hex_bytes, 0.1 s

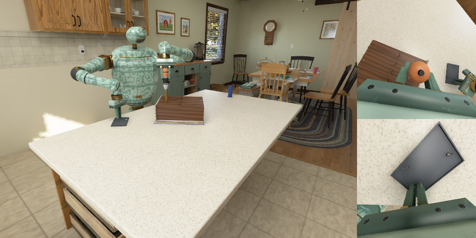R -402 457 1267, 0 100 0, -42 0 -91, 6. L -81 197 1279, 6 85 -53, -99 0 -10, 35. Base. Camera 1240, 0 35 94, 100 0 0

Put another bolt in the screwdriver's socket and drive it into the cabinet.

7FC80080E800800800F11800800800800800800FFF800800800
